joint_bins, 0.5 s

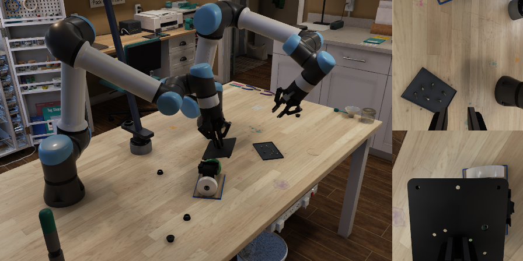R joints 39 11 107 131 93 98, 438 34 186, 21 9 -97, -84 -49 -23, 7. L joints -8 14 90 69 88 84, 504 342 231, -55 -12 -83, -83 -2 56, 23. Camera 1244 -912 855, -62 64 -45, 72 69 -2

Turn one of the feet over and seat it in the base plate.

115 136 127 93 118 104 0 88 101 179 180 154 59 69
